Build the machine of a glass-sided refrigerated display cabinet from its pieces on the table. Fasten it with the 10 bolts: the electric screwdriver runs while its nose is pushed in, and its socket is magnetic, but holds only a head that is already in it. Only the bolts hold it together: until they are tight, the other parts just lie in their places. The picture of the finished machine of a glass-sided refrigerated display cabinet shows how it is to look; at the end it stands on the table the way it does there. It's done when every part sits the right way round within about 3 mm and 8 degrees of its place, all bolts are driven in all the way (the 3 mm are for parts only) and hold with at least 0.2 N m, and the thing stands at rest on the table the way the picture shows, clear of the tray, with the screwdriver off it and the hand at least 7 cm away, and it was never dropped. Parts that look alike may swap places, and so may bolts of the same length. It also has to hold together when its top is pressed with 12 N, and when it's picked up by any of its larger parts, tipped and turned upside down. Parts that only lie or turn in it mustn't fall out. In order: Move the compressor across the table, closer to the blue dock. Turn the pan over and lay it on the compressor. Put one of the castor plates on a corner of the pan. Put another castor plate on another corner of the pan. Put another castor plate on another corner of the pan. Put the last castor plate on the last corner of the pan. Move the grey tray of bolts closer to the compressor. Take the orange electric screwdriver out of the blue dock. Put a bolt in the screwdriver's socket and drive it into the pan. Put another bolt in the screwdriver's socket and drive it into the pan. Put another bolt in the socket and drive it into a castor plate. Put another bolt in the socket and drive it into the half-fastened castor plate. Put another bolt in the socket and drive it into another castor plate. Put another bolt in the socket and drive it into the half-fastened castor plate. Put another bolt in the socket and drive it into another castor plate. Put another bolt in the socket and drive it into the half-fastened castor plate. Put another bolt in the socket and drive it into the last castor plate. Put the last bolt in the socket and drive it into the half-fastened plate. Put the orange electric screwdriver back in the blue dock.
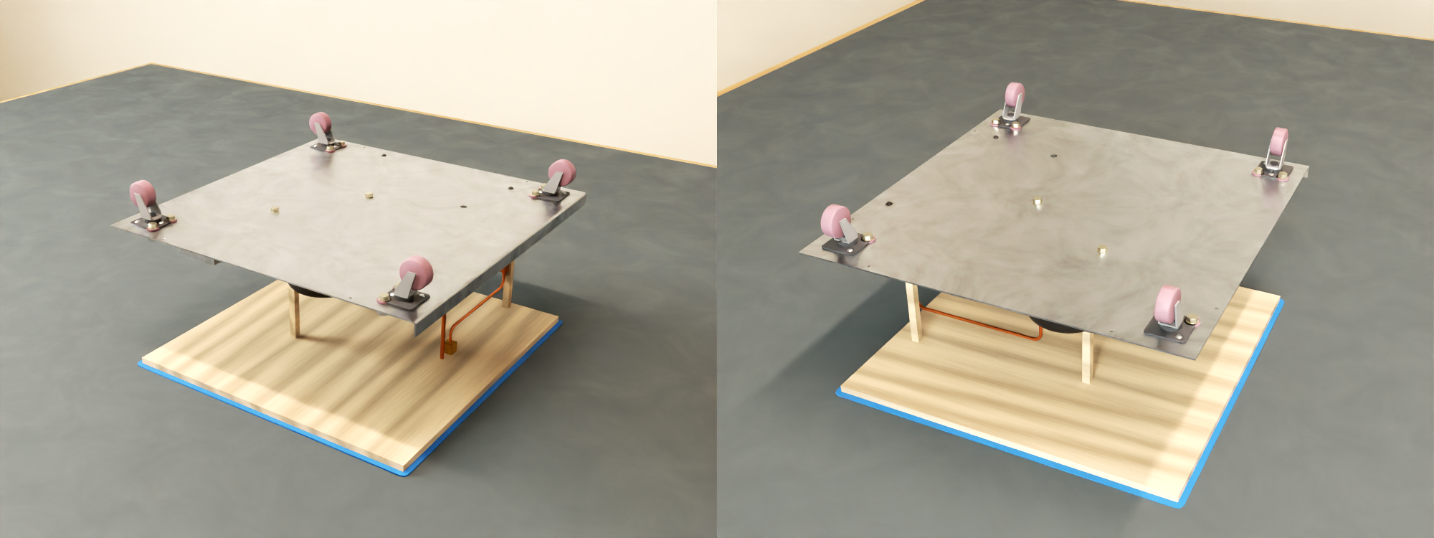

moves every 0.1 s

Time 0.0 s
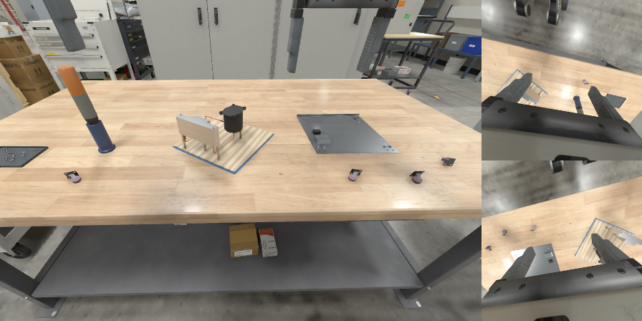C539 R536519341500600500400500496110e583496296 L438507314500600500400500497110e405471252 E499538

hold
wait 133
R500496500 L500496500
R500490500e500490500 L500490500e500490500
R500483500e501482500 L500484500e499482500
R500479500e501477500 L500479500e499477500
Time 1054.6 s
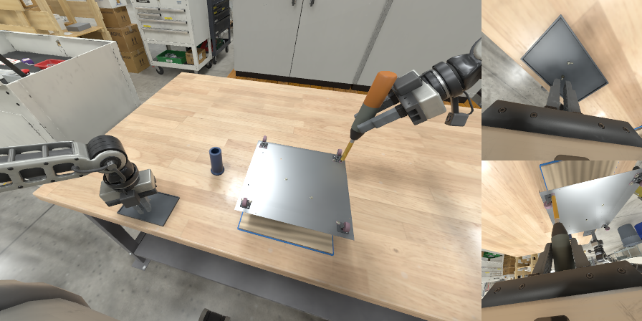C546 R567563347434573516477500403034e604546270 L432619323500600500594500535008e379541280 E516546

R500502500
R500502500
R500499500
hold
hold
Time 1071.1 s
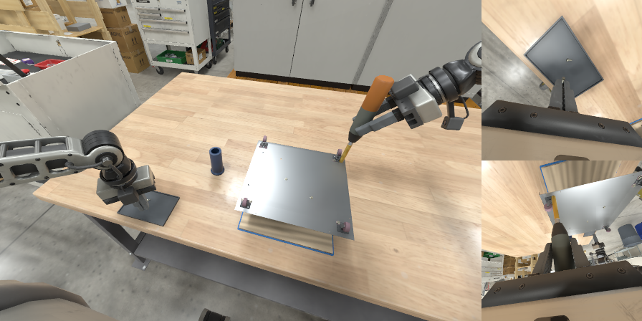C546 R567565347434573516477500403034e604547269 L433615323501600502593499538001e379539279 E516546

R482485497500499500500 L507496503505508495500
R467480494500497502500 L510495504507510494500
R458485494500497501500 L512494505508512493500
R460490496 L514493507509513492500
R470493497500498501500 L515493506510514492500
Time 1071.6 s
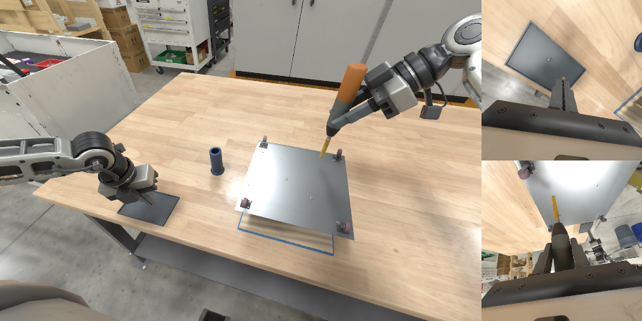C546 R549558345434574513480500402034e601547273 L440612326516598515597482514001e377534277 E516546

R477495497 L515493506510514492500
R479495498500499500500 L515492506509514492500
R478495498500499500500 L514492506509514492500
R478494497501498500500 L514492506510514492500
R479494497 L515492505510514492500
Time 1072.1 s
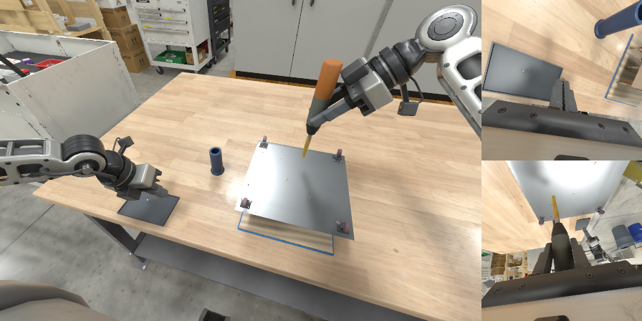C546 R537556343433574512483500401034e597548276 L448608329535590525593468483001e376530275 E516546

R479494498500499501500 L516492505509514491500
R479495498500499501500e494496506 L515493505509514492500
R479495498500499500500 L514493505509514492500
R479494497500498500500 L515492504509514492500
R479495497 L514491504510514492500
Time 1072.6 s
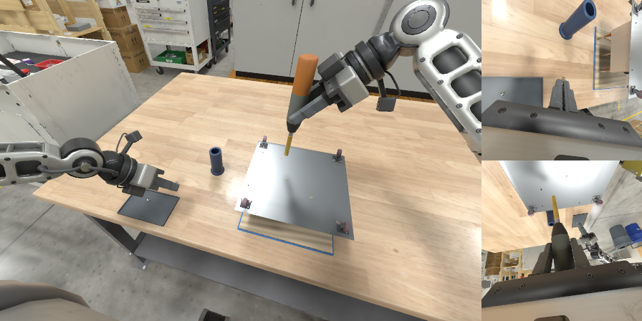C546 R525554342433573510485500401034e593546279 L456604332555579527579460454001e376530274 E516546

R479495497500499500500 L514492504510514492500
R479495497500499500500 L514492503510514492500
R479494497 L515491503510514492500
R479495497500499500500 L515491503510515492500
R479495497500498500500 L514491503509515492500
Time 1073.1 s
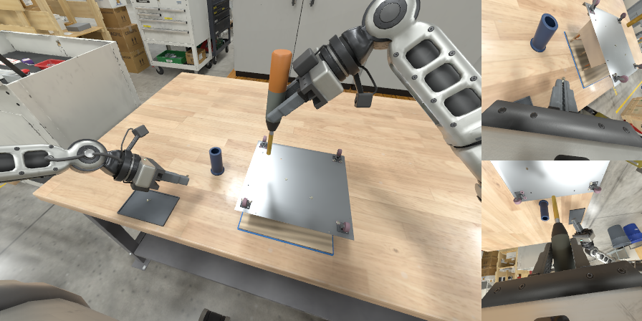C546 R515552341433574509487500401034e587545283 L463599334572566524560461430001e376532275 E516546

R479496498 L514491503509515492500
R479495498500499501500 L515491503510514492500
R479495497501499501500 L515491502510514492500
R479494497501499500500 L514491502510514492500
R478494497500498500500 L513491502510514492500
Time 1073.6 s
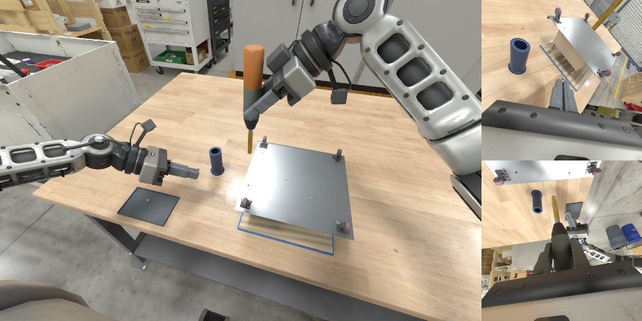C546 R502549339432573507490500401034e580544287 L472594335587549512530469410001e379541278 E516546

R479495497 L513491502510514492500
R481496498500499500500 L513492502509515492500
R482495498 L513491502509515492500
R482495498500499500500 L513491502510514492500
R483496498 L513492501510513492500
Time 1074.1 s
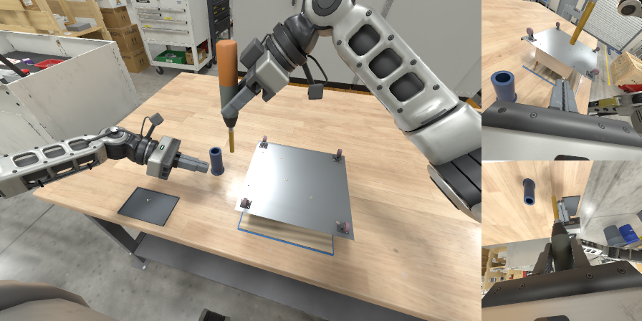C546 R491547338433574505492500400034e573542290 L479589336594534494499484401001e385553282 E516546

R485497498500499501500 L512493501509513492500
R487498498 L511493502508513493500
R489499498500499500500 L510494502507511495500
R491499499 L507495501506508496500
R492500499 L505496500504506497500
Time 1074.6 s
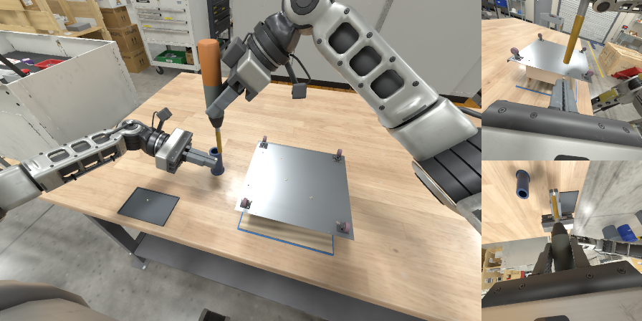C546 R484547338432574504493500400034e568541291 L484586337594526479478499402001e393561288 E516546

R494501499 L503498500502504498500
R497503499
R498504499
R499504499
R499503500
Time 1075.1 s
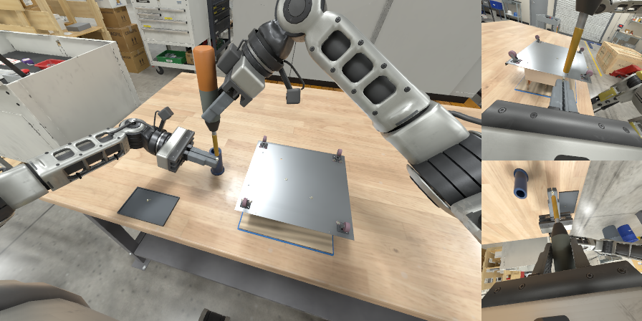C546 R483550337432574504493500400034e567542291 L485586337594525477476500403001e395562290 E516546

hold
hold
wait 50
R500502499500499500500
R500504499
R500505500
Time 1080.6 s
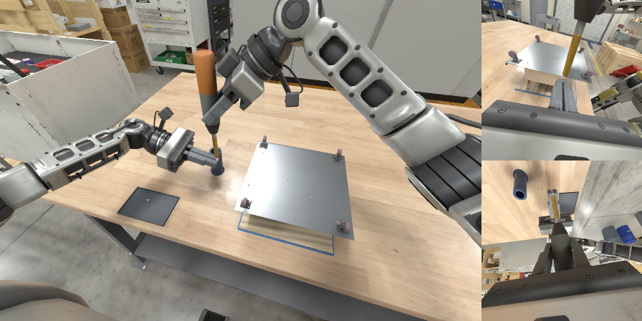C546 R483551337432574504494500400034e567543291 L485586337594525477476500403001e394562290 E516546

R500504500 L500499500
R500503500
R500502500
R501503500
R500499500
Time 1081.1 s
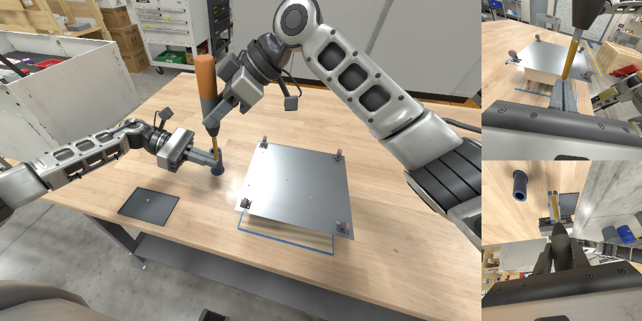C546 R482553337432573504494500400034e567544291 L485586337594525477476500403001e394562290 E516546

hold
hold
hold
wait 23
R501500500500502501500
R501500500500506501500
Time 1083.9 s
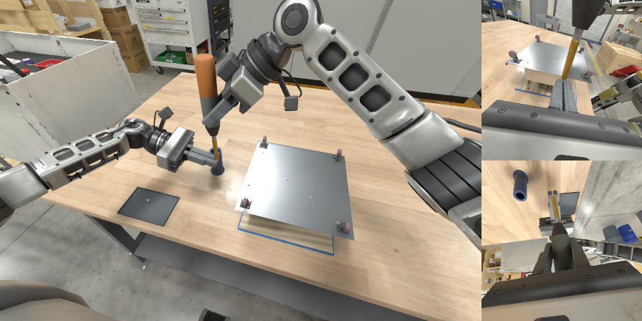C546 R483553337432573505492500400034e567544291 L485586337594525477476500403001e394562290 E516546

R501500501500511500500
R500500501500514500500
R501500501500516500500
R501499501500518500500
R501499501500518500500
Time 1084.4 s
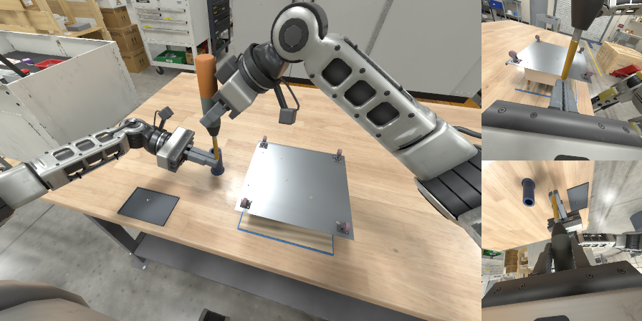C546 R483553338436573523466500406034e571546289 L485586337594525477476500403001e394562290 E516546

R500500501500518500500
R501500501500518500500
R501499501500518500500
R501499501500518500500
R500499500500517500500
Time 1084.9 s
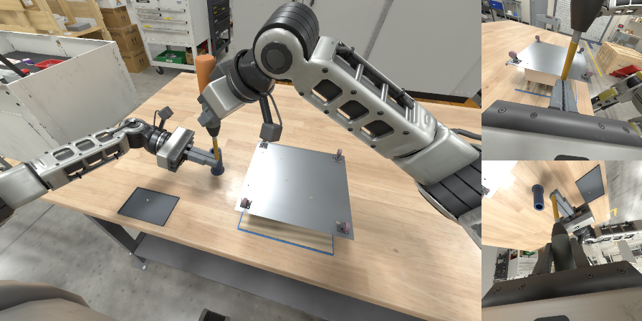C546 R483553339448573543436499423034e571545289 L485585337594525477476500403001e394562290 E516546

R501499500500517500500
R501498500500518500500
R501499501500518500500
R501499500500518500500
R501499500500517500500
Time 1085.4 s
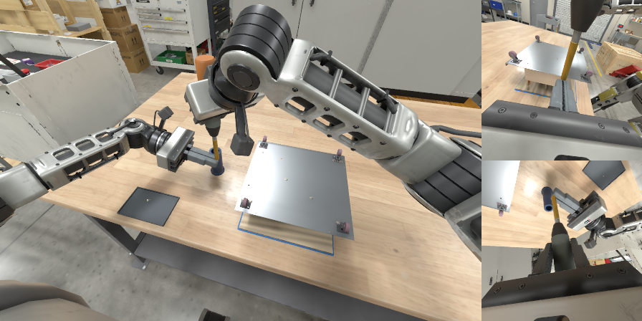C546 R484553339465573558414500449034e566544291 L485585337594525477476500403001e395562290 E516546

R501499500500517500500
R501499500500515500500
R500499500500511500500
R500499500500507500500
hold
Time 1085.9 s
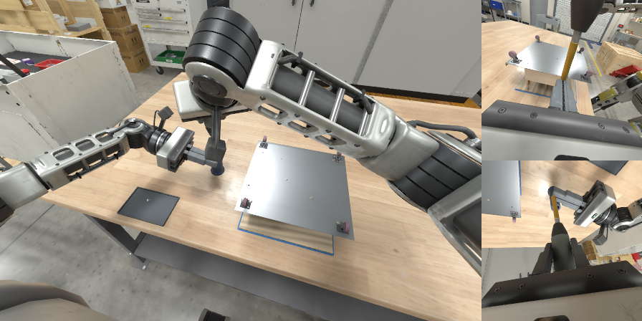C546 R484553339481574565404500472034e559542292 L485585337594525477476500403001e395562290 E516546

hold
hold
hold
hold
hold
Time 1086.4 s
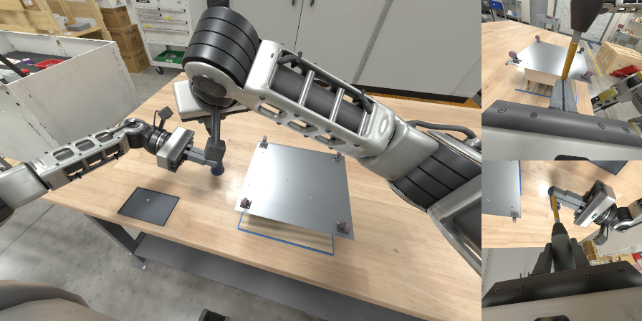C546 R484553339481574565404500472034e559542292 L485585337594525477476500403001e394562290 E516546

hold
hold
hold
hold
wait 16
R500499500500500501500
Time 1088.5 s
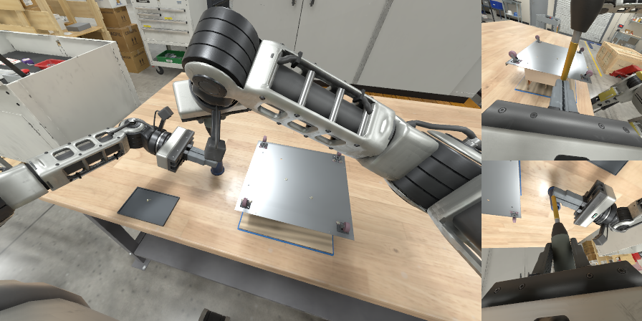C546 R484553339481574565404500471034e559542292 L485585337594525477476500403001e394562290 E516546

hold
hold
R500499499
hold
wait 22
L500500500500500500514
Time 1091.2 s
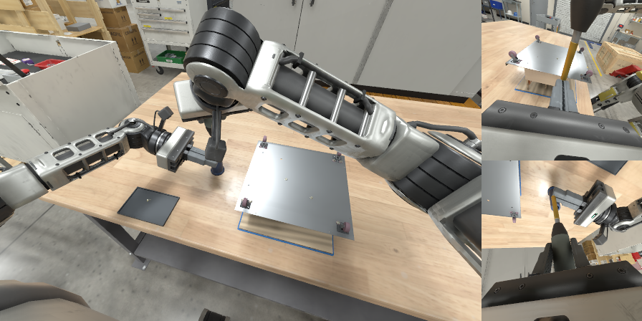C546 R484553339480574565404499471034e559542292 L485586337594525477476500403001e394562290 E516546

L500500500500500500507
hold
hold
L500500500500500500506
hold
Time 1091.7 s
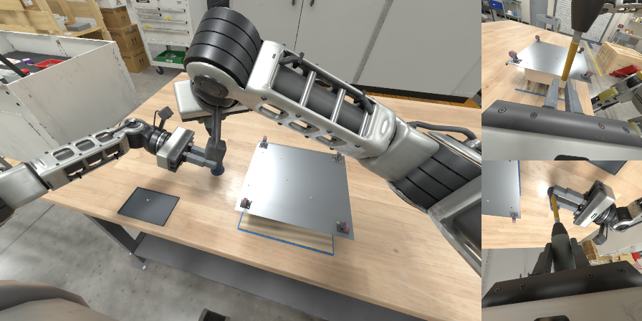C546 R484553339480574565404499471034e559542292 L485586337594525477476500403013e395562290 E516546

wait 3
R500495500 L496500500
R501489501 L490499502
R507488505e505490502 L483498504
R515490511 L477497505
R523496519 L475497506
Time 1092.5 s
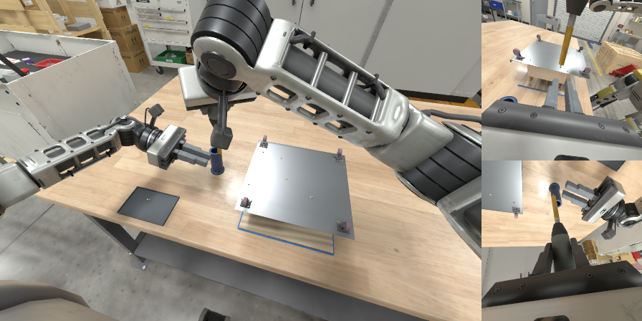C546 R487549342480574565404499471034e562539292 L478584339594525477476500403013e392560289 E516546

R528503524 L476497506
R532508526 L480498505
R533508526 L486498503
R532507525 L493499501
R529506524
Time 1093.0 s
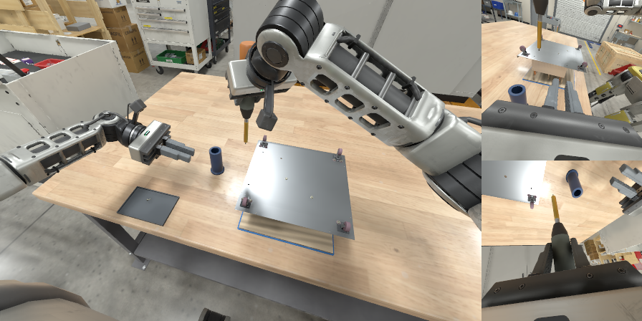C546 R504552356480574565404499471034e573542290 L468583341594525477476500403013e390558288 E516546

R525507520 L499500500
R519508515
R513509510
R508510506
R504511503
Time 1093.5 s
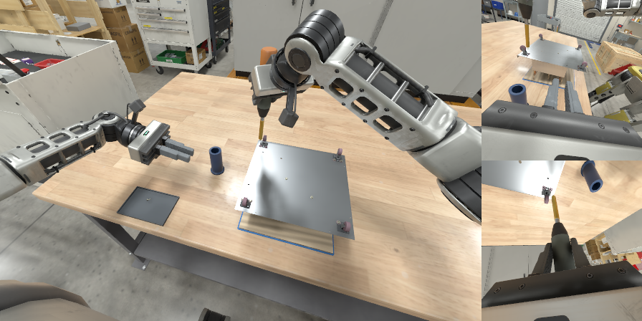C546 R513557364480574565404499471034e577545288 L468583341594525477476500403013e390558288 E516546

R501510500
R500506499
hold
hold
R500499500
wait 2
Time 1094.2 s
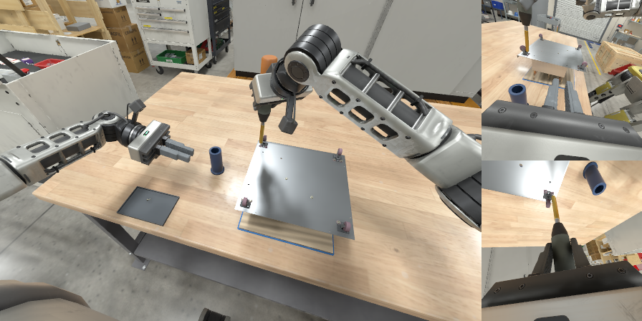C546 R514561364480574565404499471034e578546287 L468583341594525477476500403013e390558288 E516546

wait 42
R500500500
R500502501
R500503502
R499503501
R499502500
